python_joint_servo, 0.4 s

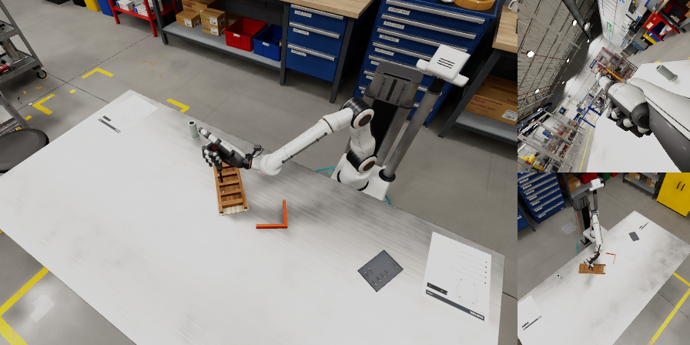R joints 35 15 99 -142 50 -149, 640 -542 1007, 86 -51 7, -51 -86 6, 0, tips 92 136 113, 31 53 87, 8 50 78, -17 52 69, -40 57 89. Torso joints 179. Base. Camera 1151 50 1847, -54 -32 -78, -51 86 0
arm.servo_j([0.611, 0.268, 1.727, -2.474, 0.880, -2.605])
arm.gripper.move(0.000)
arm.move_thumb(0.092, 0.136, 0.113)
arm.move_index(0.031, 0.053, 0.087)
arm.move_middle(0.008, 0.050, 0.078)
arm.move_ring(-0.017, 0.052, 0.069)
arm.move_little(-0.040, 0.057, 0.089)
torso.move(0.179)
base.move(0.000, 0.000, 0.000)

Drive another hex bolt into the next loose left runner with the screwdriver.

arm.servo_j([0.611, 0.276, 1.730, -2.485, 0.887, -2.595])
arm.move_thumb(0.091, 0.136, 0.113)
arm.move_index(0.031, 0.057, 0.083)
arm.move_middle(0.008, 0.054, 0.078)
arm.move_ring(-0.017, 0.053, 0.068)
arm.move_little(-0.040, 0.057, 0.087)
